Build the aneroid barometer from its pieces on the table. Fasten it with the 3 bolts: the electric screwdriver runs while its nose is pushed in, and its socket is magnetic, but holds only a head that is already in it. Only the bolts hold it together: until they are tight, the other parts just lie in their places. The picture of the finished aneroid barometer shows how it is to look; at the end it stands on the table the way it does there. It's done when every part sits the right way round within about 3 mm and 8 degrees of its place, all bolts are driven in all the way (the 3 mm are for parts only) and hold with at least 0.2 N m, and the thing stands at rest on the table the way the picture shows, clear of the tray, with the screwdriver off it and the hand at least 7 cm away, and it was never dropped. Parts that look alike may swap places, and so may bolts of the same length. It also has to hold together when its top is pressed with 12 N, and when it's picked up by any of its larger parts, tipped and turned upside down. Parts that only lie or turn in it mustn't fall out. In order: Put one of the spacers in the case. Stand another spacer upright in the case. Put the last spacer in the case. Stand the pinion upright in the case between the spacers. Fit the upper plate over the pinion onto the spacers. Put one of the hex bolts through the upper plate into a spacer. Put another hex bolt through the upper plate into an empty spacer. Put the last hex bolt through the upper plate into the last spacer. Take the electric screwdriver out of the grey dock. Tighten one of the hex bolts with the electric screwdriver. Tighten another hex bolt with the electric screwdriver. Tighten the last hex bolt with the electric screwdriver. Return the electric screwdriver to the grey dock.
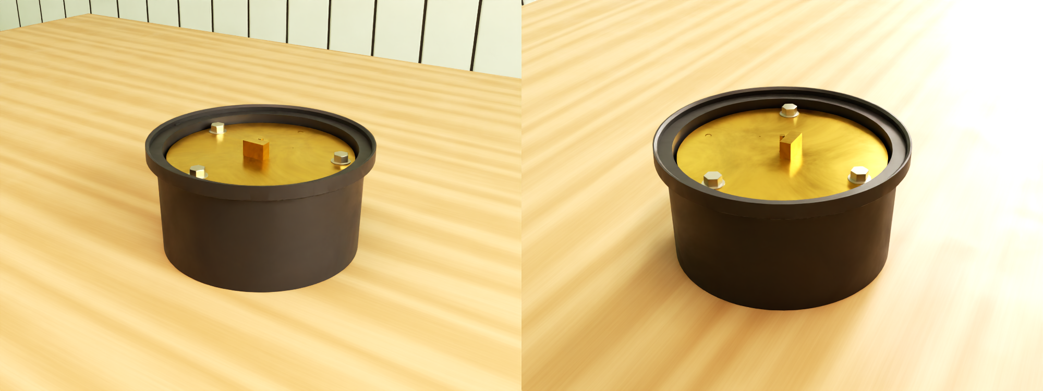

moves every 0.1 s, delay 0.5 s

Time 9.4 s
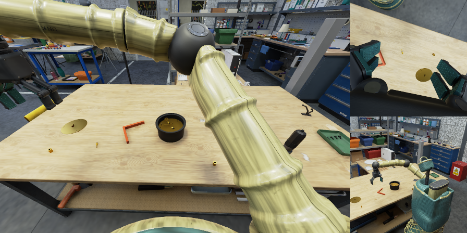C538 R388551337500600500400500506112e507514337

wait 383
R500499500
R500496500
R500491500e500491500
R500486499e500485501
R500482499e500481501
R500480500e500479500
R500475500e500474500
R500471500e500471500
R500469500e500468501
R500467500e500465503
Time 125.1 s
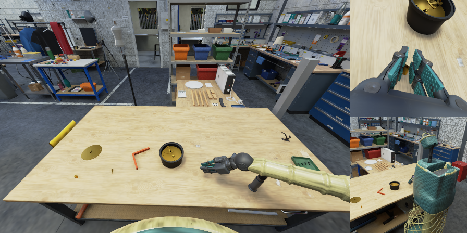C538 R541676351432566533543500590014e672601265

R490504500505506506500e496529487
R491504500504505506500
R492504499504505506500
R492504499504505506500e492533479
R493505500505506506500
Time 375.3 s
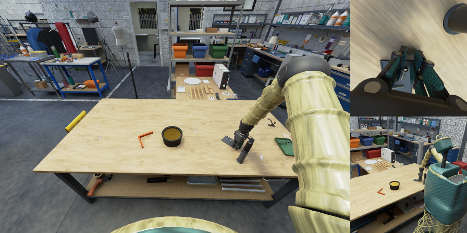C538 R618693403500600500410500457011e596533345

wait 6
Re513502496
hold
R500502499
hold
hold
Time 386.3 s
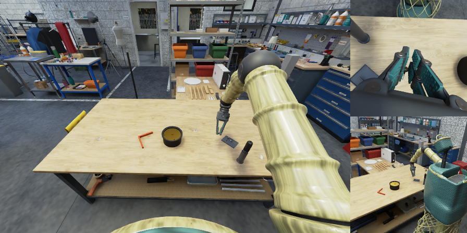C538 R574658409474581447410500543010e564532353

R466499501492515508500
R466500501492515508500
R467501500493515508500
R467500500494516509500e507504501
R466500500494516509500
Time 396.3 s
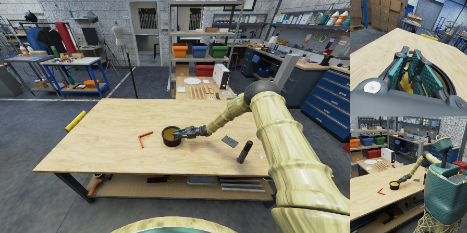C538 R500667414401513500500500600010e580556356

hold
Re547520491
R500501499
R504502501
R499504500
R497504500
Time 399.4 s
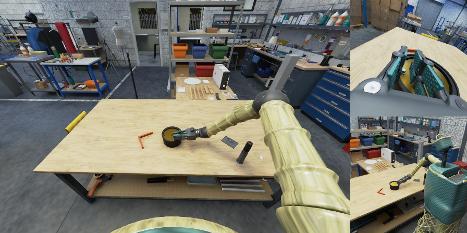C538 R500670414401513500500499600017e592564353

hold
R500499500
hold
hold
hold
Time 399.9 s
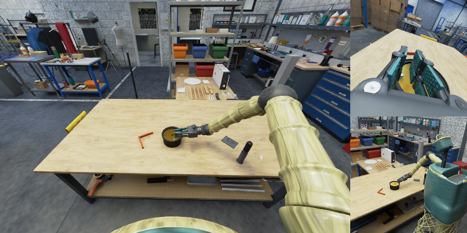C538 R502664414401513500500499600017e594559352

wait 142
R501499500500501499500
R504497500500502498500
R510494500500505497500
R515493501499509495500
R518493502499510493500
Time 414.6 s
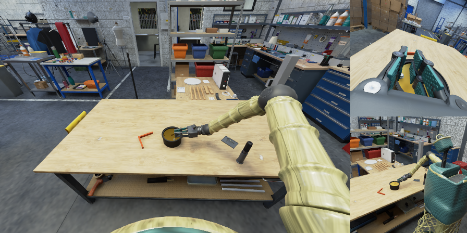C538 R502664414401513500500499600017e594559352

R520493503499511493500e515476488
R522495503499512492500
R526496503499513491526
R528496503498514491500
R529497503497515491500
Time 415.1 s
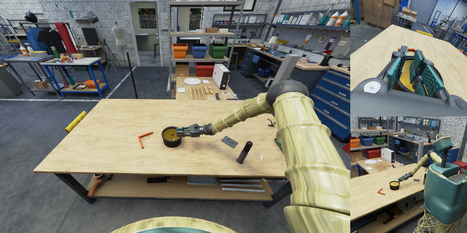C538 R508662414403521512512500599017e600551348

R529497504497515491500
R529497504496515491500e517481483
R529498504495515491500
R528498504495515491500
R529499505495515491500
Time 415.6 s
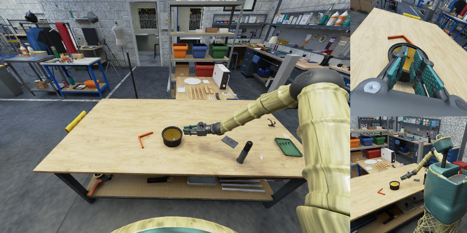C538 R523659416413536534537500593018e611539339

R528499505494515492500e508485488
R528499504493515492500
R528500505493516492500
R527500506493516493500
R528500507493516493500
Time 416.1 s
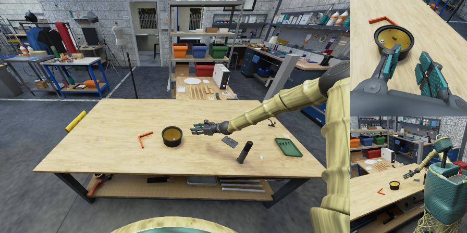C538 R539658418433552553561500579043e621531330

R529500507492515493500
R529500507492515494500
R529500507492516495500
R530501508491516495500
R529501509491516495500
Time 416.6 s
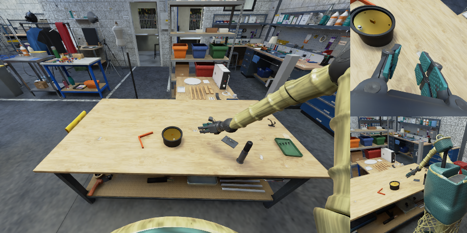C538 R553658419454566560580501560043e615521328

R527502508491516495500
R527503507491516496500
R527504507491515497500
R529505507491515498500
R530506508490516498500
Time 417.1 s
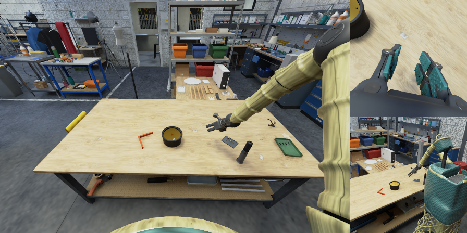C538 R571659423480580557595501532043e596508332

R529506508490516498500e504510505
R528506508491515499500
R529509507491515500500
R529511507490516501500
R527512508490516501500e521524505
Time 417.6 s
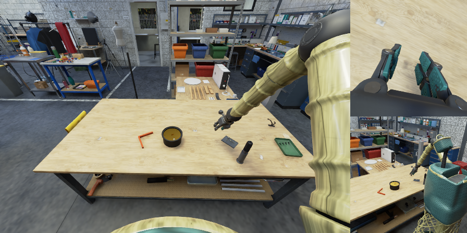C538 R585661425496588546600501507043e590508334

R525513507491515502500
R523515505492514502500
R520516505493512502500e518529504
R516517505494512503500
R514518504494512503500e516530504
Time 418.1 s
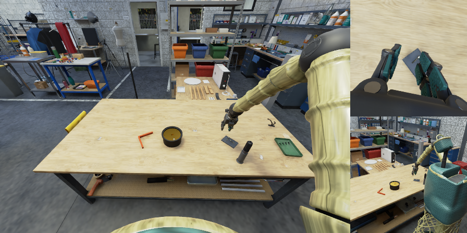C538 R601666429507596528597500477043e597516336

R511518503494511503500e516531503
R509518502494510503500
R506519502495510503500e510528504
R503518502496509503500e511528502
R503515501497507502500
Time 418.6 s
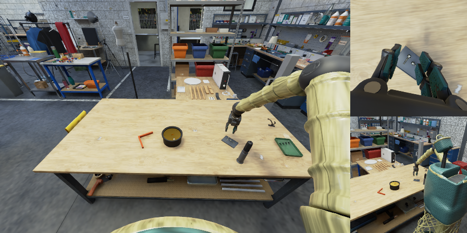C538 R613676432506599511588500452043e610535339

R502509500498505502500
R499503501
hold
hold
hold
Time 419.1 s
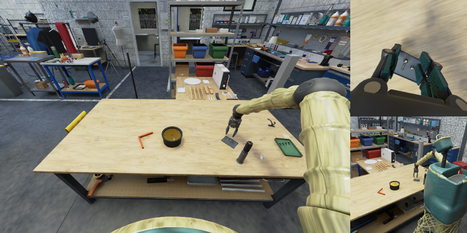C538 R617686432501600501578499437043e615550340

hold
hold
hold
hold
R500499500
hold
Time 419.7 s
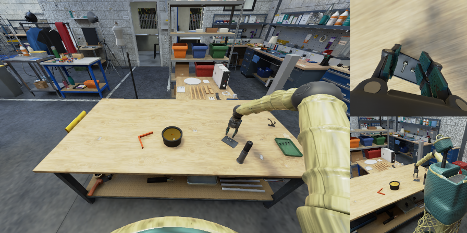C538 R617687433500600500577500436043e615552340

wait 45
R499501499500501500476
R500504499
R500508500500502500500
R500511500500503500500
R499512500
R499508500
R500504500
hold
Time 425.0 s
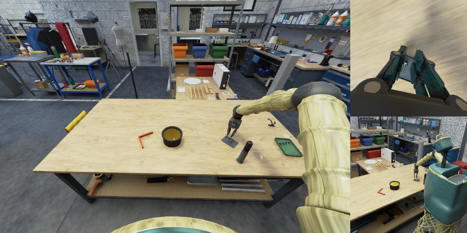C538 R617688433500600500576500435019e615553341

hold
R499500500
hold
hold
hold
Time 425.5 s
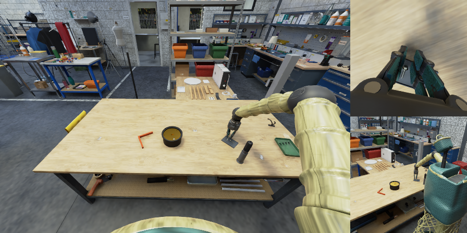C538 R617693433500600500574500433019e615556342

R500500499
R500501499
R499502500
R499502500
R499502500
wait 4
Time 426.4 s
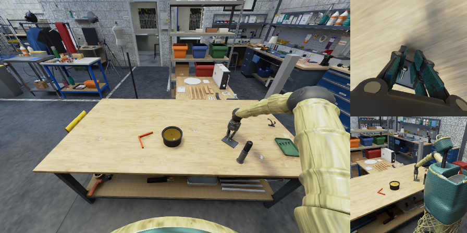C538 R617693432500600500574500433019e615556342

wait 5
R499501500
R499501500500500500490
R499502500500500500490
R499502500500500500491
R500501499500500500495
R500501499500500500494
R500501499500500500494
hold
R500502500
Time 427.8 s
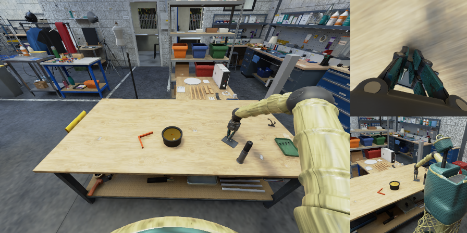C538 R617694433500600500574500433011e615557342

hold
hold
hold
hold
hold
hold
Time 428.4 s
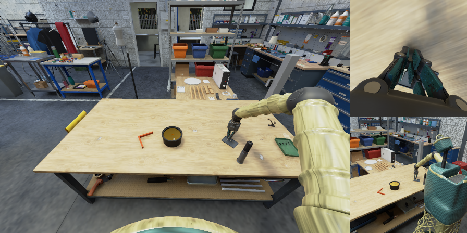C538 R617694433500600500574500433010e615557342

hold
hold
hold
Re544532477
hold
R504502500
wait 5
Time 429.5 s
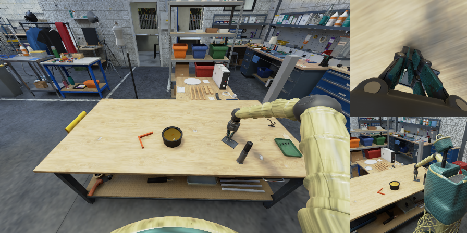C537 R617694433500600499574500433010e625566336

hold
hold
hold
hold
hold
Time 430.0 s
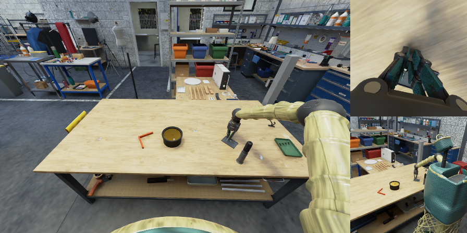C538 R617694433500600500574500433010e625566336

hold
hold
hold
hold
hold
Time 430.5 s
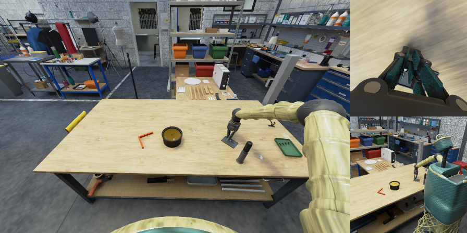C538 R617694433500600500574500433010e626566336

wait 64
R500500499
R500497499
R500490499501499499500
R499482500503496498500
R497477500504494497500
R495475498505492496500
R492473498506490495500
R489473499507488495500
R484473499508487495500
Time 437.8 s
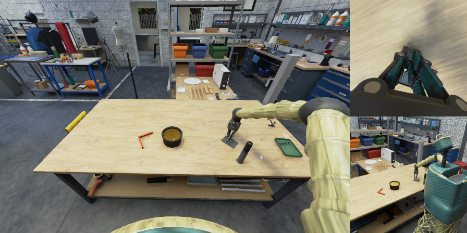C538 R617691432501600502576500435010e626562334

R480473498509487495500
R476475498510487496500
R472478498510487496500
R470481499510486497500
R468483499510486497500
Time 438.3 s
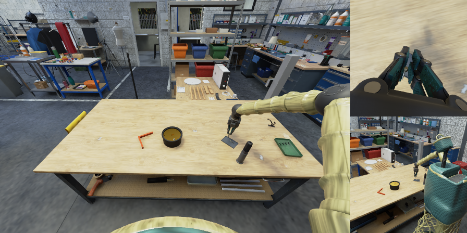C538 R612677432509598515587500451010e628547330

R468486499511486498500
R467487499511486498500
R467490498511486499500
R466492498511486500500
R467494498511486501500
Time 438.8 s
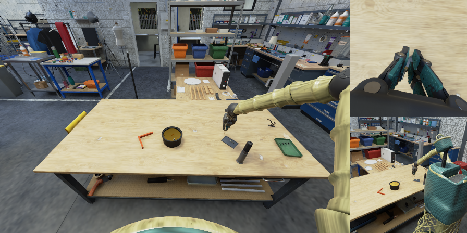C538 R597665432510593536597500475010e623531328

R467494499511486501500
R466495499511486502500
R465495500511485502500
R465496500512485503500
R466497500512485504500
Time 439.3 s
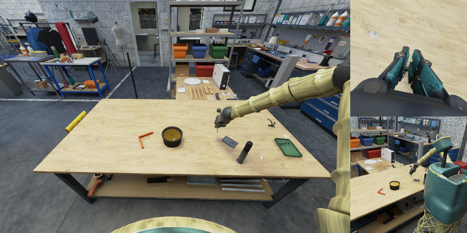C538 R581660432501584554600499499010e621525327

R468498500512486505500
R468498500511486505500
R468499501511486505500
R467499501510486506500
R466500501510485507500
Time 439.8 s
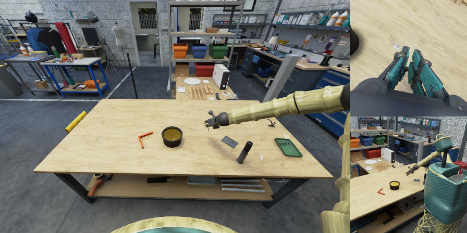C538 R560658432480570569596499528010e635543323

R466500501510485507500
R468501502510486507500
R468501502510486508500
R468502501509487508500
R470503502508487508500
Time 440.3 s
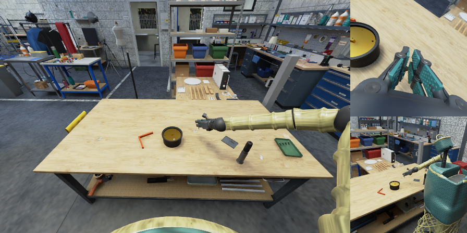C538 R541657433456553572585500552009e643566321

R472503502507488508500
R474503502506489508500
R476504502506490508500
R477505502505490508500
R479506502504491507500
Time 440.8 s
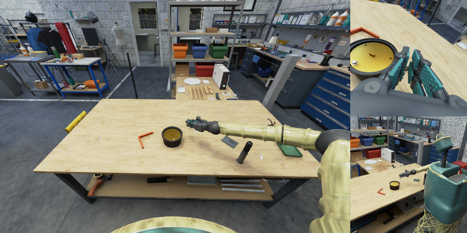C538 R523658434432535564569500573009e643594319

R481507502504492506500e483539499
R485506501503494505500
R490504500502496504500
R495501500
R498501500
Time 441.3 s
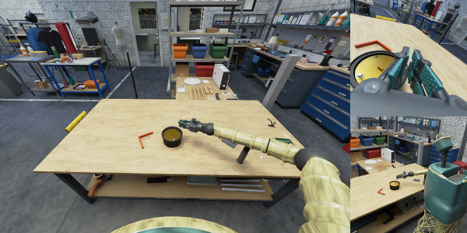C538 R511659435418521553554500584009e638614319

hold
hold
hold
hold
hold
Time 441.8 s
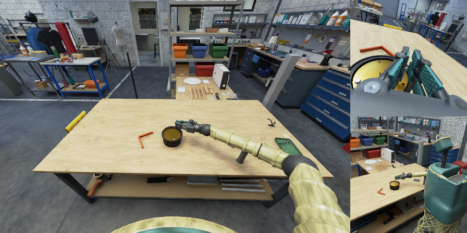C538 R505661436413513547547500588009e631627319

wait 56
R500501500
R500502502
R501504503
R502507504
R501508504
R500506502
R500504501
hold
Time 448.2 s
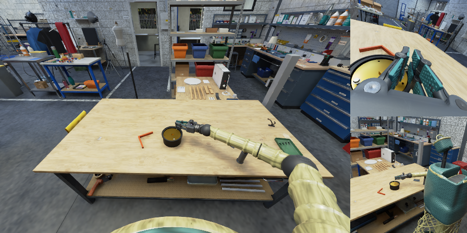C538 R505662436413513547547500588009e631627319

R499500499
hold
hold
hold
hold
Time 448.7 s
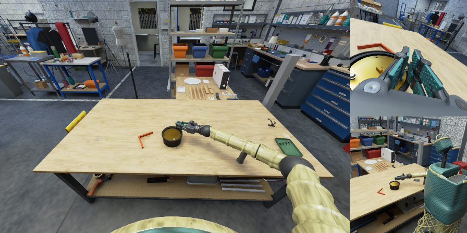C538 R506665438413513547547500588009e629629319

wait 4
R500501500
R500502500
R499502500
R499502500
R500502500
R500502500
R500503500
R499502500
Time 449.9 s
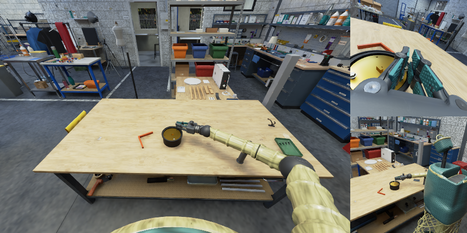C538 R506665438413513547547500588009e629630319

hold
R499500500
R499501500
R499502500
R499503500
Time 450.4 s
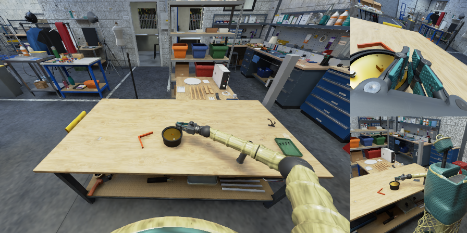C538 R506667438413513547547500588009e629630319

hold
R499501500
hold
hold
hold
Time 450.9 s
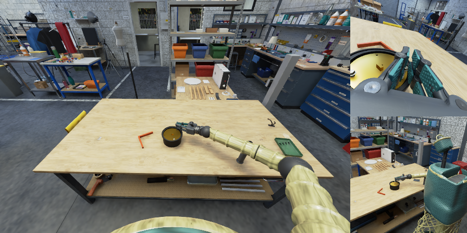C538 R506667438413514547547500588009e629631319

Re503471514
hold
R500501500
R500503500
R500503500
R500504500
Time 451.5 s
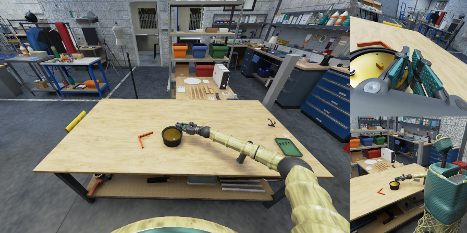C538 R506668437413513547547500588009e628631319

R499505500
R499505500
R500504499
R500504500
R499503500
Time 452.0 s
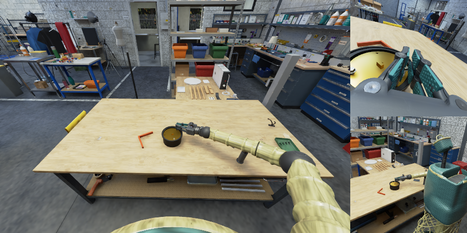C538 R506669438413513547547500588009e629624322

hold
hold
hold
hold
R500499500501500500514
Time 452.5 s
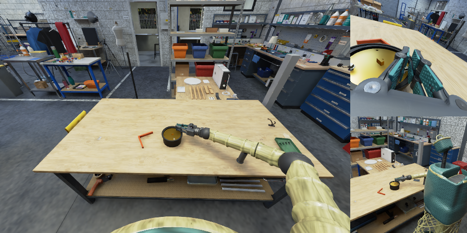C538 R506672438413513547547500588009e628626322

R500499500501500500508
hold
hold
hold
R499498500
R500495500
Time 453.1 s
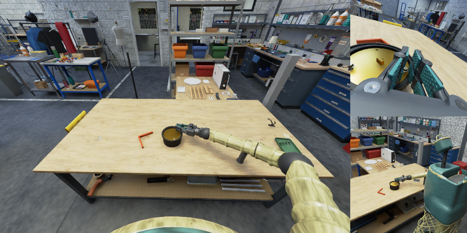C538 R506671438413513547547499588022e628626322

R501490499
R503485497
R504483497
R505485497
R503490498
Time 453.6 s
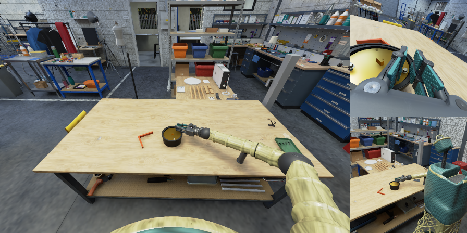C538 R506670438413513547547499588017e629625322

hold
hold
hold
hold
hold
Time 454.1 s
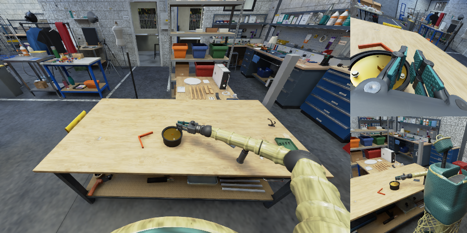C538 R508663436413513547548499588017e633620321

hold
R500500500
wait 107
R501499500499500500500
R505497499499500498500
R511493499498501496500
R520489498496502493500
R528490497495503490525
R534491497494503489500e518445499
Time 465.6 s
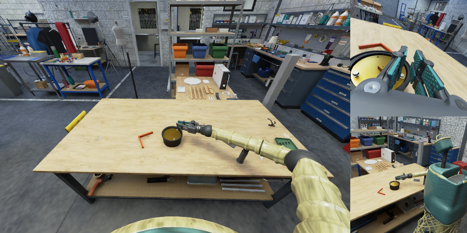C538 R508663436413513547547500588017e633620321

R536494496493503488500
R536496497493504488500
R536497497493504488500
R536498497493503488500
R537498497493503488500
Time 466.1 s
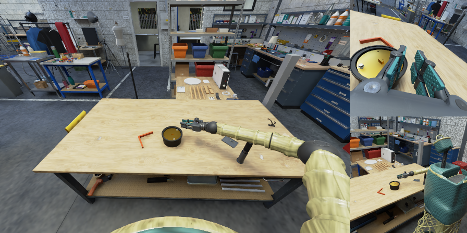C538 R520659435417528549551500586044e641600321

R539499497492504488500
R541499497491504487500
R542499497491504486500e481438504
R542500498490504486500
R543502498490504486500
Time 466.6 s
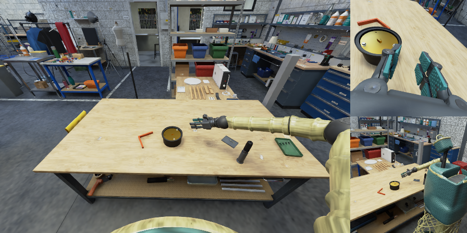C538 R540658432429550550557500582042e644569320

R544503499490505486500
R544503498489505486500
R543504498489504486500
R543506498489505487500
R544511498488505487500
